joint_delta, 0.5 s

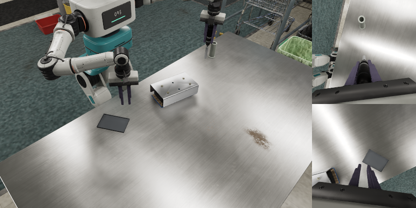R joints 80 53 -74 103 -94 99 -89, 460 -269 912, 0 0 -100, -68 -74 0, 22. L joints 94 52 -77 80 90 -106 138, 520 355 996, 0 0 -100, 94 35 0, 30. Torso joints 328. Base. Camera 1125 -832 1745, -46 54 -70, 76 65 1

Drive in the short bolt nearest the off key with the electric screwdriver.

R505455496471494501488500 L497547508529505490511484 B510500546
